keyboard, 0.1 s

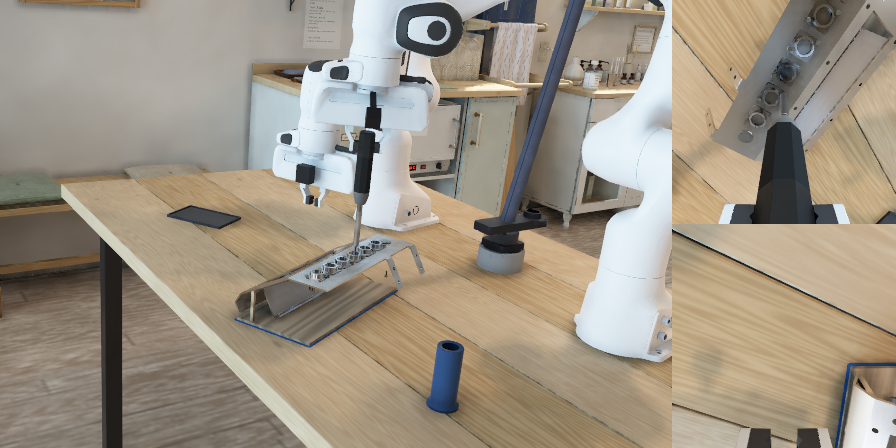R -7 465 1573, 0 100 -1, 85 0 -53, 13. L 77 287 1329, -1 100 1, -100 -1 -1, 28. Camera 595, 3 31 95, 100 -8 0

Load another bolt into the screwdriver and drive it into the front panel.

L> f2 x28
